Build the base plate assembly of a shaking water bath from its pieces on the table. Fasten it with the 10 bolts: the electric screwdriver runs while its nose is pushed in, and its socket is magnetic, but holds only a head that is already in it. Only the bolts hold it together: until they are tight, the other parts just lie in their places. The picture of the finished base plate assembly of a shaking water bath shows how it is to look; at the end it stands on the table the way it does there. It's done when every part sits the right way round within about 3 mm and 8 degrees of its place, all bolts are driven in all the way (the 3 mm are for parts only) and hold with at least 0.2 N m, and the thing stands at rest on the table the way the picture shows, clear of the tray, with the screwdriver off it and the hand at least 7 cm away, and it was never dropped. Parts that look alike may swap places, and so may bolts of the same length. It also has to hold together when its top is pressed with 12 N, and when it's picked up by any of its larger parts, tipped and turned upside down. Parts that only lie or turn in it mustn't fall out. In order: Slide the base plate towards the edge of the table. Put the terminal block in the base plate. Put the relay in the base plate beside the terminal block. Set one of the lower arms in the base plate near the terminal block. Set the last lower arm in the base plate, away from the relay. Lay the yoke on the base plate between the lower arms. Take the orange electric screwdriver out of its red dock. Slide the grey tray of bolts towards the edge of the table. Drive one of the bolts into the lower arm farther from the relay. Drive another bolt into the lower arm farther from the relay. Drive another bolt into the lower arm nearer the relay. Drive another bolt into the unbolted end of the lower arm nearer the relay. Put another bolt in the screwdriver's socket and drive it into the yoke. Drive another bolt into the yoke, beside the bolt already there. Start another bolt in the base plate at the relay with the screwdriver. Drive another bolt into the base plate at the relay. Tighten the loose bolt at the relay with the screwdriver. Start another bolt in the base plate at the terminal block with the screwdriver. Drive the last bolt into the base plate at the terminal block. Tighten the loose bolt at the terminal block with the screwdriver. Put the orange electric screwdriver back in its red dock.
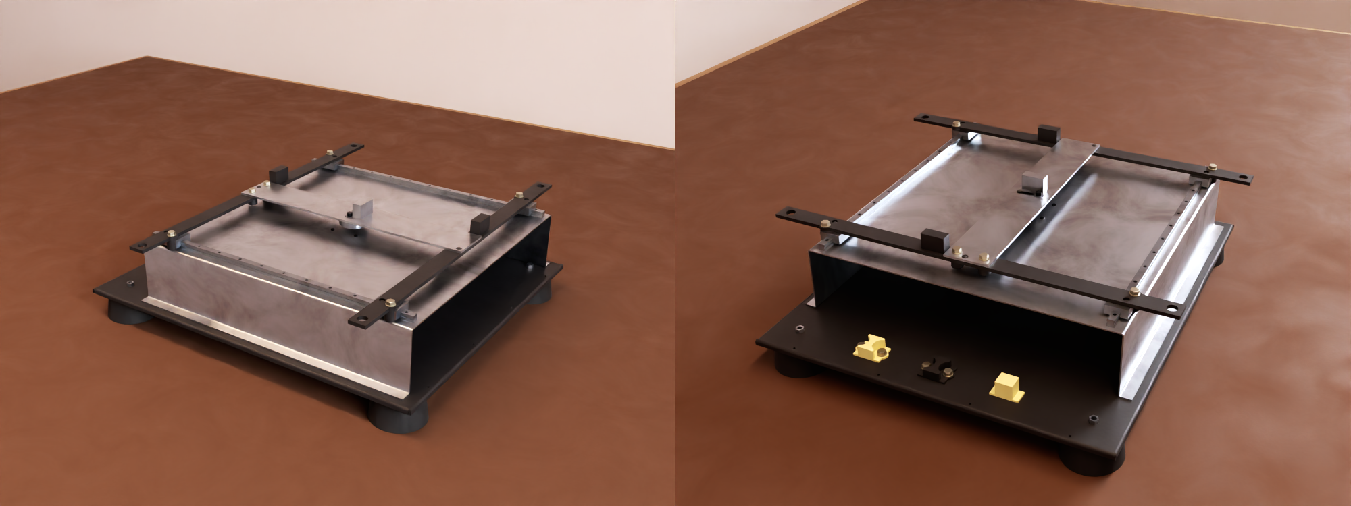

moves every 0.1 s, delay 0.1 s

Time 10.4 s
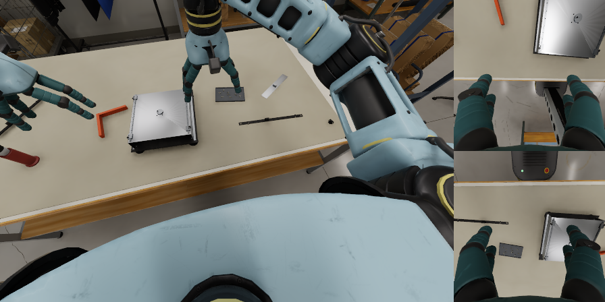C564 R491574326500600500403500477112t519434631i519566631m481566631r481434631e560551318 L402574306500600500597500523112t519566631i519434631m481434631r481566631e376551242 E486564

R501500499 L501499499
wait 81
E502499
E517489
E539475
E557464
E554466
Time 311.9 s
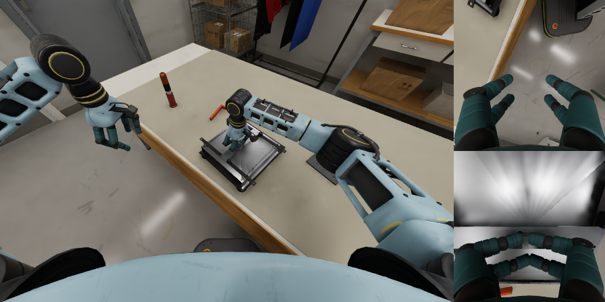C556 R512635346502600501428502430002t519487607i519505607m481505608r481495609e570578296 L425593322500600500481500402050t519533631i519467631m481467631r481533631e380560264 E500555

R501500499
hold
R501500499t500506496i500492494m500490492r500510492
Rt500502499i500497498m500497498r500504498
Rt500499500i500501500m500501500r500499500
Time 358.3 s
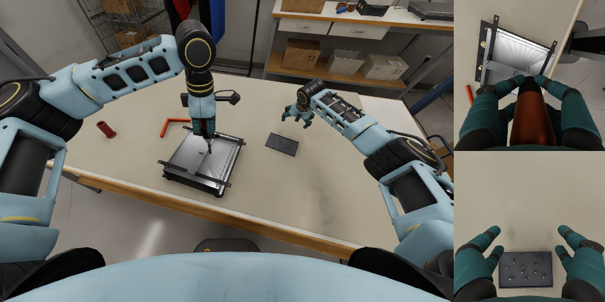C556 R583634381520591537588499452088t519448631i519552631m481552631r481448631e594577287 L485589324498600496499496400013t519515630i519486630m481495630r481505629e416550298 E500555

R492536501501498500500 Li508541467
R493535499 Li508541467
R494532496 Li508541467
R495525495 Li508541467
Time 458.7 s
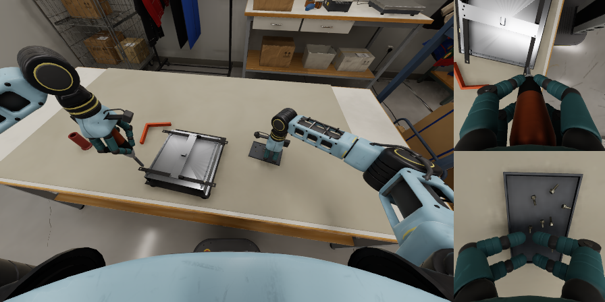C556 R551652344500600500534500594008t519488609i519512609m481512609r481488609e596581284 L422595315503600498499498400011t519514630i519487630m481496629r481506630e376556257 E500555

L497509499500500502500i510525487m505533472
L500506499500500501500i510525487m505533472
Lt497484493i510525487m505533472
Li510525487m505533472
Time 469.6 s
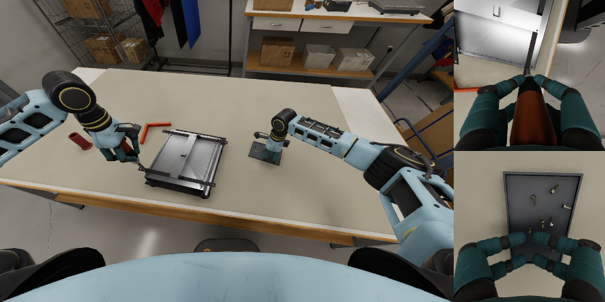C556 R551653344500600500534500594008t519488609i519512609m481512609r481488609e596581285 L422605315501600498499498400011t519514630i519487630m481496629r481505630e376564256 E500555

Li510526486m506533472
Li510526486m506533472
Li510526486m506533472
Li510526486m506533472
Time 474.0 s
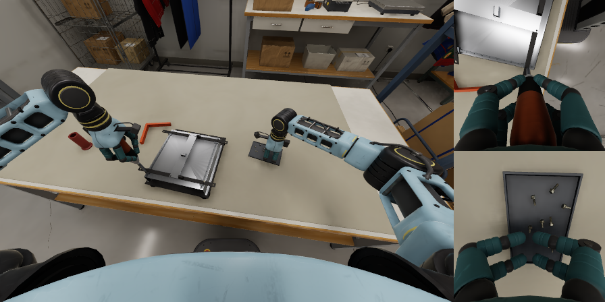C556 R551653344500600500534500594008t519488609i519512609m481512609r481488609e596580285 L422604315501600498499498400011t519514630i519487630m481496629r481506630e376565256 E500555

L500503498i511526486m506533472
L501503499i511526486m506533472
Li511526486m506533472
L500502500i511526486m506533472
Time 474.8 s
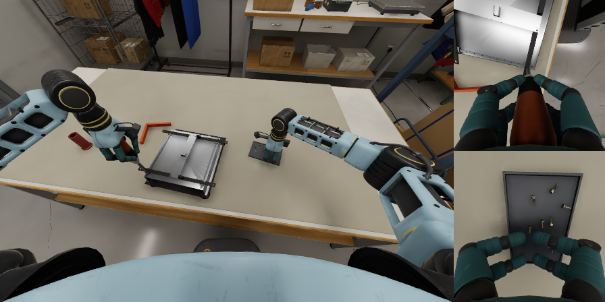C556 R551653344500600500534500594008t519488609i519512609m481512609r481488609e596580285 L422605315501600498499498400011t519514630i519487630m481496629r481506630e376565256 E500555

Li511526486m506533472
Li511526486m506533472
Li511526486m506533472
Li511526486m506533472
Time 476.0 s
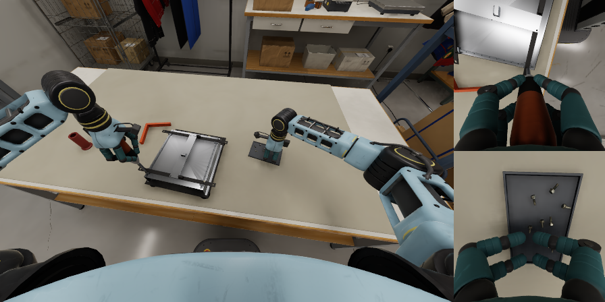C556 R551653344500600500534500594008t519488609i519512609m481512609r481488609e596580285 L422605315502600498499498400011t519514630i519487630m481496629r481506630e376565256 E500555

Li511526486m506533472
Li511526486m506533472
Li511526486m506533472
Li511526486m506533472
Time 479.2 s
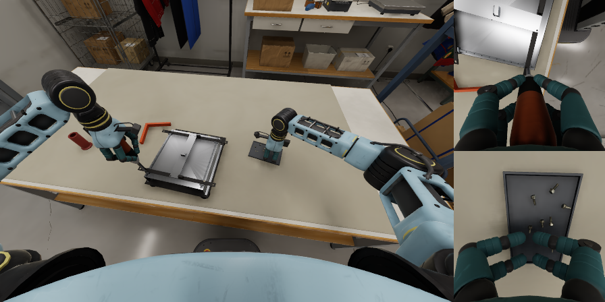C556 R551652344500600500534500594008t519488609i519512609m481512609r481488609e596580285 L422605315501600498499498400011t519514630i519487630m481496629r481505630e377570257 E500555

Li511525486m507532473
Li511525486m507532473
Li511525486m507532473
Li511525486m507532473
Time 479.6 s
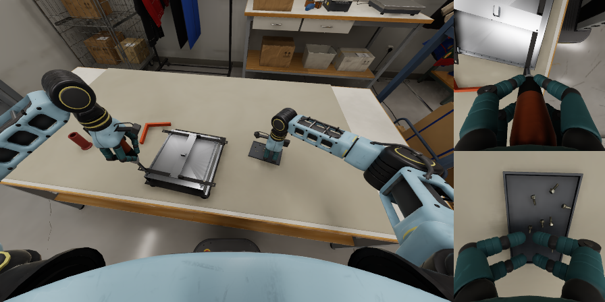C556 R551652344500600500534500594008t519488609i519512609m481512609r481488609e596580285 L422605315501600498499498400011t519514630i519487630m481496629r481505630e377570257 E500555

L500500499i511525486m507532473r500469478
L500497498i511525486m507532473
L500496499i511525486m507532473e500497501
L500497499i511525486m507532472
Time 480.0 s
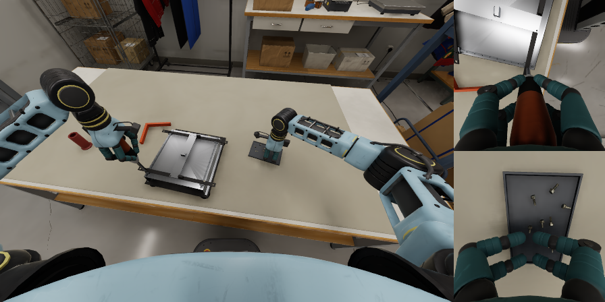C556 R551652344500600500534500594008t519488609i519512609m481512609r481488609e596580285 L422604315501600498499498400011t519514630i519487630m481496629r481505630e378570257 E500555

L500498499i511525486m507532472
Li511525486m507532473r500469477
L500497498i511525486m507532473
Li511525486m507532473
Li511525486m507532473
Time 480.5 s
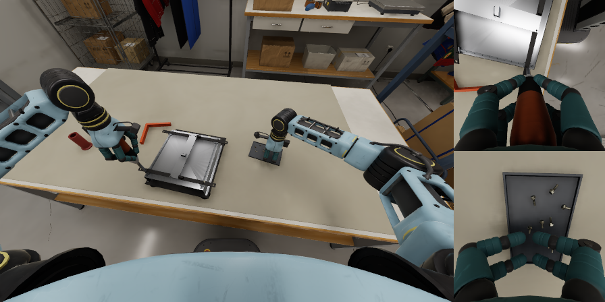C556 R551653344500600500534500594008t519488609i519512609m481512609r481488609e596580284 L422604315502600497499497400011t519514630i519487630m481496629r481505630e378569257 E500555

Li511525486m507532473
Li511525486m507532473
Li511525486m507532473
Li511525486m507532473
Li511525486m507532473
Li511525486m507532473
Li511525486m507532473
Li511525486m507532473
Li511525486m507532473
L501499499i511525486m507532473r500469476
L501500499i511525486m507532473
L501502500i511525486m507532473
L500503500i511525486m507532473
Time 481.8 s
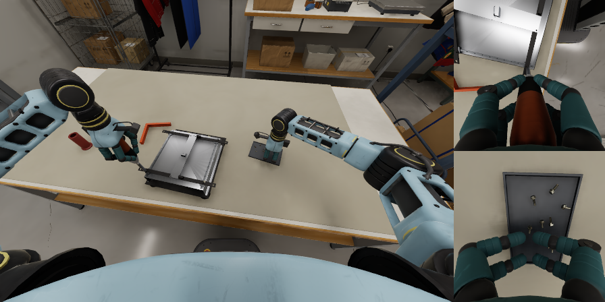C556 R551653344500600500534500594008t519488609i519512609m481512609r481488609e596580284 L422604315501600498499498400011t519514630i519487630m481496629r481505630e378569257 E500555

L500503499i511525486m507532473
L500504499i511525486m507532473
Li511525486m507532473
Li511525486m507532473r500468476
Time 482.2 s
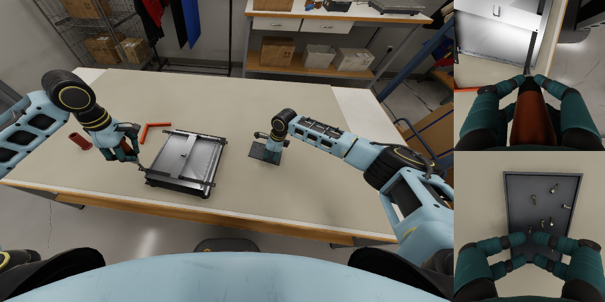C556 R551653344500600500534500594008t519488609i519512609m481512609r481488609e596581285 L422605315501600498499498400011t519514630i519487630m481496629r481505630e377569257 E500555

Li511525486m507532473
L501502499i511525486m507532473
Li511525486m507532473
L501503499i511525486m507532473
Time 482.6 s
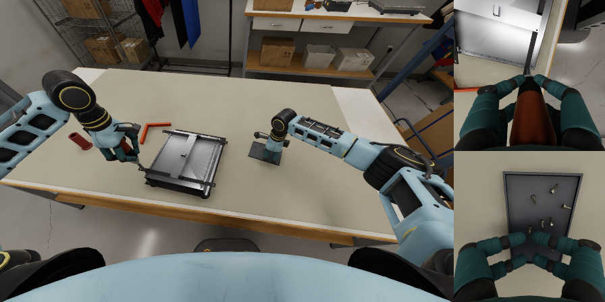C556 R551653344500600500534500594008t519488609i519512609m481512609r481488609e596581285 L422605315501600497499498400011t519514630i519487630m481496629r481505630e377570257 E500555

Li511525486m508532473
L500502500i511525486m508532473r500468475
L500502499i511525486m508532473
Li511525486m508532473
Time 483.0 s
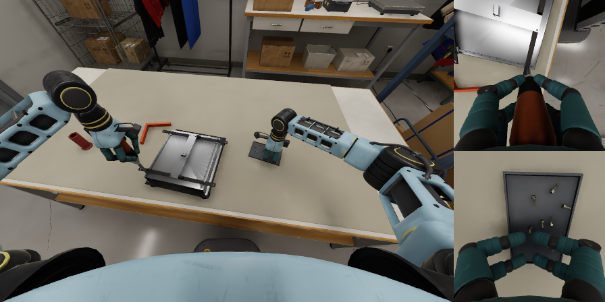C556 R551653344500600500534500594008t519488609i519512609m481512609r481488609e596581285 L422605315501600497499497400011t519514630i519487630m481496629r481505630e377570257 E500555

L500503498i511525486m508532473
Li511525486m508532473
Li511525486m508532473
L501502499i511525486m508532473
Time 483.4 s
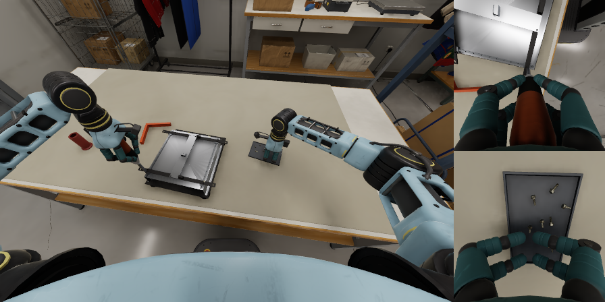C556 R551653344500600500534500594008t519488609i519512609m481512609r481488609e596581285 L422605315501600498499498400011t519514630i519487630m481496629r481505630e377569257 E500555

Li511525487m508532474
L500503500i511525487m508532474
L500503499i511525487m508532474
Li511525486m508532473
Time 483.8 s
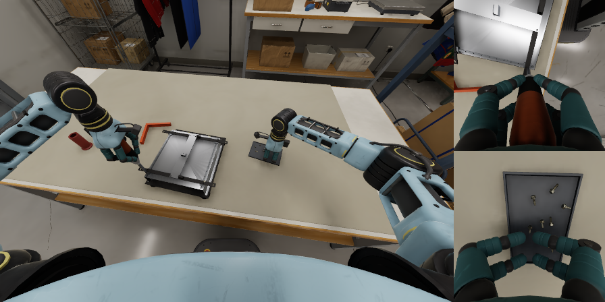C556 R551653344500600500534500594008t519488609i519512609m481512609r481488609e596581285 L422606315501600498499498400011t519514630i519487630m481496629r481505630e377570257 E500555

Li511525486m508532473
Li511525486m508532473
Li511525486m508532473r501468474
L500503499i511525486m508532473
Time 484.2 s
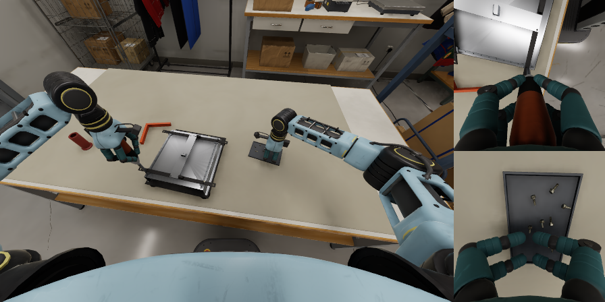C556 R551653344500600500534500594008t519488609i519512609m481512609r481488609e596581285 L422606315501600498499498400011t519514630i519487630m481496629r481505629e377570257 E500555

Li511525486m508532473
Li510525486m508532473
Li510525486m508532473r501467474
Li510525486m508532473r501467474
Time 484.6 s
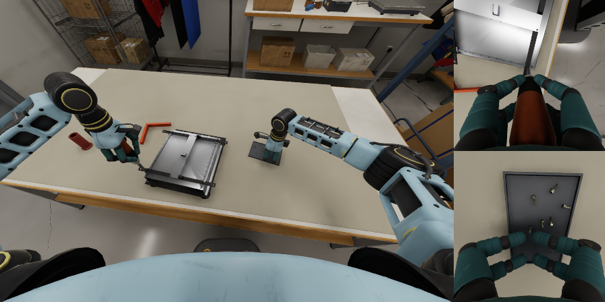C556 R551653344500600500534500594008t519488609i519512609m481512609r481488609e596581285 L422606315501600498499498400011t519514630i519487630m481496629r481505629e377570257 E500555

Li510525486m508532473r501467474
L501503499i510525487m508532474r501467474
Li510525487m508532474r501467474
Li510526486m507532473r500471480
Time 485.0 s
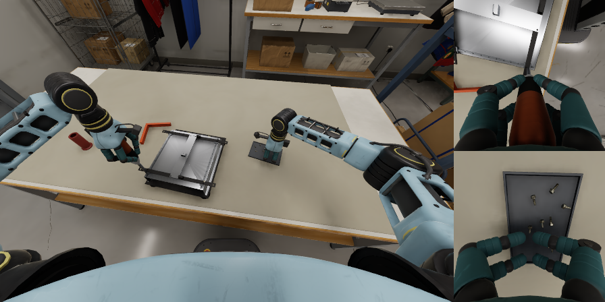C556 R551653344500600500534500594008t519488609i519512609m481512609r481488609e596581285 L422606315501600497499497400011t520513630i519486630m481496628r481506630e377570257 E500555

Li510527485m507532472
Li510526485m507532472
Li510526486m507532473
Li511526486m508532473r499470479
Li511526486m508532473r499470479
Li511526486m508532473r499470479
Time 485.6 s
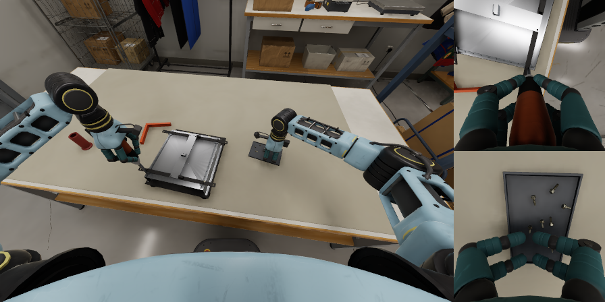C556 R551653344500600500534500594008t519488609i519512609m481512609r481488609e596581285 L422606315501600498499498400011t520514630i519487630m481496629r481506630e377570257 E500555

Li511526486m508532473r499470479e504512501
Li511526486m508532473r499470479
Li510526486m508532473r499470479
Li510526486m508532473r499470478
Li510526486m508532473r499470478
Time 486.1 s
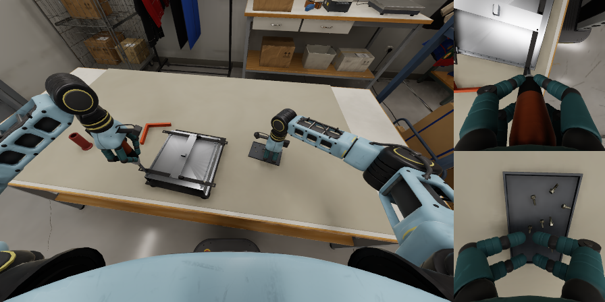C556 R551653344500600500534500594008t519488609i519512609m481512609r481488609e596581285 L422606315501600498499498400011t520514630i519487630m481496629r481506630e378573257 E500555

Li510526486m508532473r499470478
Li510526486m508532473r499469478
Li510526486m508532473r499469478
Li510526486m508532473r499469478
Li510526486m508532473r500470480
Li510526486m508532473r499470479
Li510526486m508532473r499470479
Li510526486m508532473r499470479
R500501499500501500500 L500502499i510526486m508532473r499470479
R500504498500503500500 L500501499i510526486m508532473r499470478
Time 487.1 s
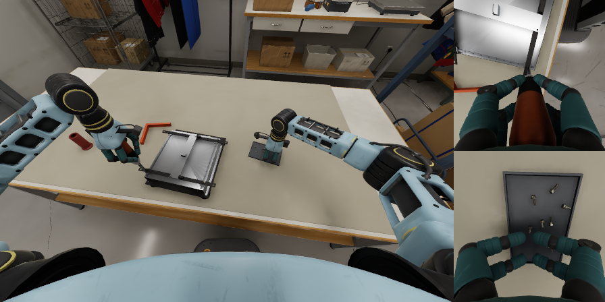C556 R551653344500600500534500594008t519488609i519512609m481512609r481488609e596581285 L422606315501600498499498400011t520514630i519487630m481496629r481506630e378573257 E500555

R500508498500506499500 L501498499i510526486m508532473r499470478e499495501
R500511498500509499500 L501492499i510526486m508532473r499469478e498491503
R501512498500510499500 L502485499i510526486m508532473r499469478e498488505
R501511498500508499500 L503476500i510526486m508532473r499469478e500488508
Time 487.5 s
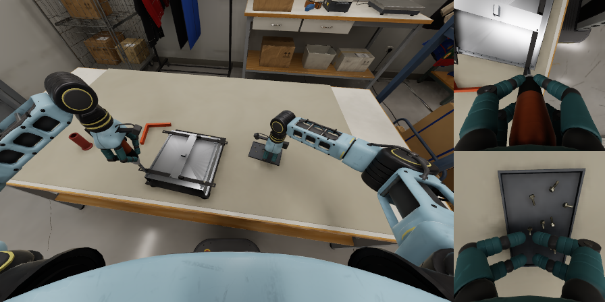C556 R551656344501600500541500591008t519488609i519512609m481512609r481488609e595582284 L422605315501600497499497400011t520514630i519487630m481496629r481506630e378570257 E500555

R502508498500505500500 L507470501i510526486m508532473r499469478e502488513
R502506498 L514471502i510526486m508532473r499469478e506490519
R502507499 L524475504i510526486m508532473r499469478e509492525
R502507499i500501501 L536481507i510526486m508532473r499469478e514493532
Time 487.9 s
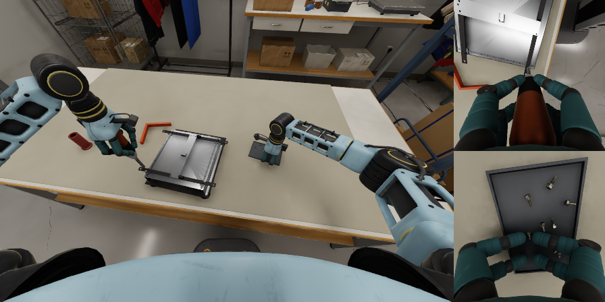C556 R551657344501600500546499589007t519488608i519511608m481512609r481489609e595583285 L424597316501600498499498400011t520514630i519487630m481496629r481506630e379567261 E500555

R502507499t500504501i500496501m500496501r500504501 L546487509i510526486m508532473r499469478e519492537
L555491512i510526486m508532473e524489541
Rt500504501m500496501r500504501 L559493513i510526486m508532473e528484542
Rt500503501i500497501m500496501r500504501 L559495512i510526486m508532473e529478539
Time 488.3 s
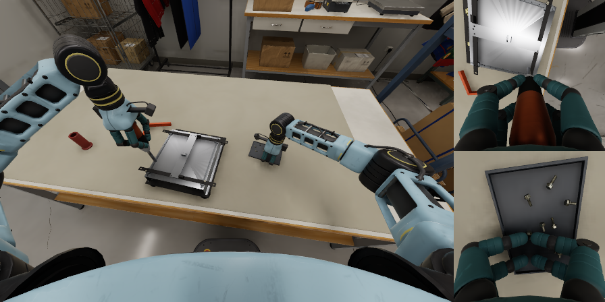C556 R551658344501600500546499589000t519492608i519508608m481509608r481492608e595583285 L438592319501600497499497400011t520514630i519487630m481496629r481506630e385564273 E500555

R502505498t500500501i500500501m500499500r500501500 L557495510i510526486m508532473r499469477e529474535
Rt500501500i500497499m500497499r500503499 L557496509i510526486m508532473r500470480e532474532
R501504498i500498499e498502501 L555497509i510526486m508532473
L551497508i510526486m508532473e535490527
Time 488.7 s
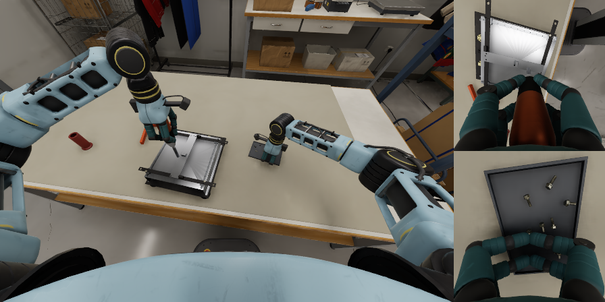C556 R551658344501600500546500589000t519494607i519506607m481507607r481494607e595583285 L458591323501600497499497400011t520514630i519487630m481496629r481506630e395556286 E500555

R501503498e500504501 L542498505i510526486m508532473r499470479
R502502498 L531496503i510526486m508532473r499470479e522494514
L519498501i510526486m508532473r499470478
Li510526486m508532473r499470478
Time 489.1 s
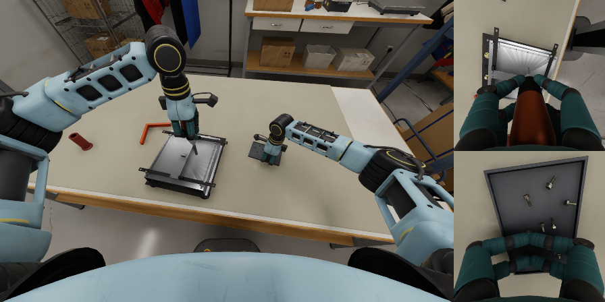C556 R551658343501600500546500589000t519494607i519505607m481506607r481494607e594582284 L474590325501600497499497400011t520514630i519487630m481496629r481506630e407553294 E500555

R501501498 Li510526486m508532473r499470478
Li510526486m508532473r499469478
R501500498 Li510526486m508532473r499469478
Li510526486m508532473r500470480
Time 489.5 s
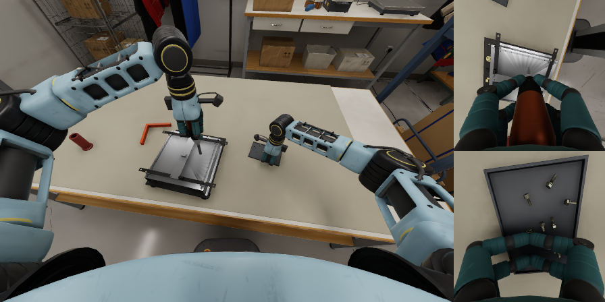C556 R551659343501600500546500589000t519494607i519505607m481506608r481494608e594583284 L476591325501600498499498400011t520514630i519487630m481496629r481506630e408554294 E500555

R501499498 Li510526486m508532473
Rt500501500i500498500 Li510526486m509532474r499470479
Li510526486m509532474r499470479
R500498499m500496498r500504498 Li510526486m509532473r499470478
Rt500502499i500497498 Li510526486m509532473r499469478
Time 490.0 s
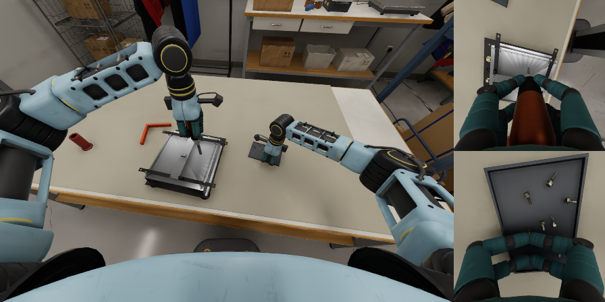C556 R551659343501600500546500589000t519495607i519505607m481506608r481494608e595583284 L475591325501600498499498400011t520514630i519487630m481496629r481506630e407554294 E500555

R501497499i500496498m500495497r500505497 Li510526486m509532473r499469478
R501497499t500503498i500496497m500494496r500506496 Li510526486m509532473r499469478
Ri500495497 Li510526486m509532474r499469478
Ri500494496m500493495r500507495 Li510526486m509532474r499469478
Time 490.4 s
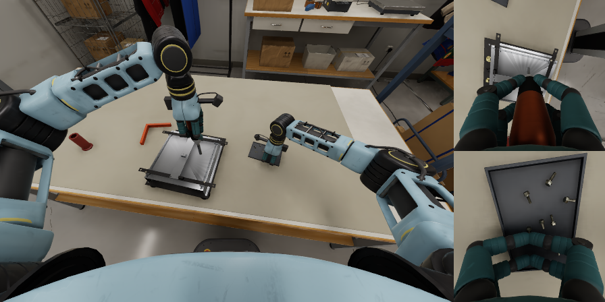C556 R551658343501600500546500589000t519495608i519505608m481506608r481494608e595582284 L475591325501600498499498400011t520514630i519487630m481496629r481506630e407554294 E500555

Rt500504497 Li510526486m509532474r499469478
Ri500493495m500492495r500508495 Li510526486m509532474r499469478
Rt500505496m500492494r500508494 Li510526486m509532474r499469478
Ri500492494m500491493r500509493 Li510526486m509532474r499469478
Rt500506496i500492493 Li510526486m509532474r499469478
Ri500491492m500490492r500510492 Li510526486m509532474r499469478
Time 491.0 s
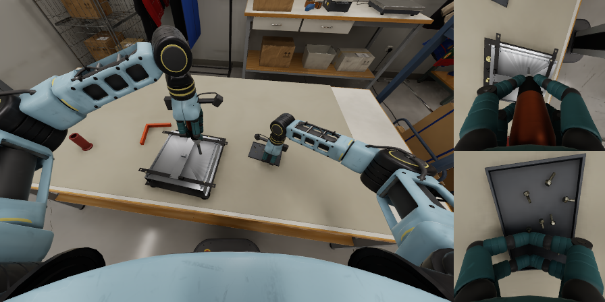C556 R551658343501600500546500589000t519495608i519505608m481506608r481495608e595582284 L475591325501600498499498400011t520514630i519487630m481496629r481506630e407554294 E500555

Rt500506495 Li510526486m509532474r499469478
Ri500490491m500489491r500511491 Li510526486m509532474r499469477
R499499499t500507494i500489491 Li510526486m509532474r499469477
R499496499m500488490r500512490 Li510526486m509531474r499469477
R499493499m500489491r500511491 Li509526486m508532473r500470480
R499489499t500507495i500490492m500489492 Li510526486m509532474r499470479
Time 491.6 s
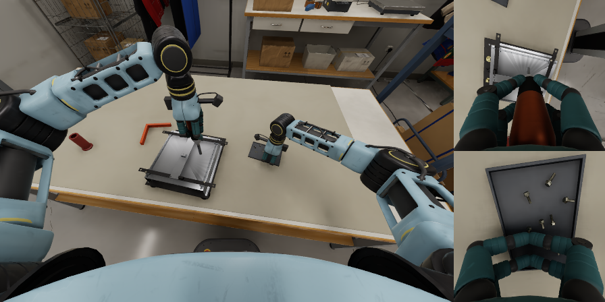C556 R551658343501600500546500589000t519495608i519505608m481505608r481495608e595582284 L475591325501600498499498400011t520514630i519487630m481496629r481506630e407554294 E500555

R499486499t500506495m500490492r500510492 Li510526486m509532474r499470479
R500484499i500491492 Li510526486m509532474r499470479
R500485498i500491493 Li510526486m509532474r499469479
R501489498t500506496m500490493r500509493 Li510526486m509532474r499469478
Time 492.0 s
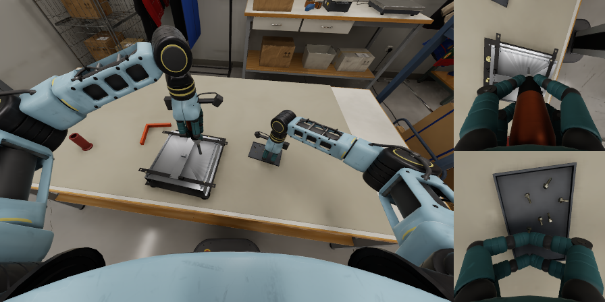C556 R551653343501600500546500589000t519495608i519505608m481505608r481495608e596581284 L475591325501600498499498400011t520514630i519487630m481496629r481506630e407554294 E500555

R501493499m500491493 Li510526486m509532474r499469478
Li510526486m509532474r499469478
Li510526486m509532474r499469478
R499499499 Li510526486m509532474r499469478
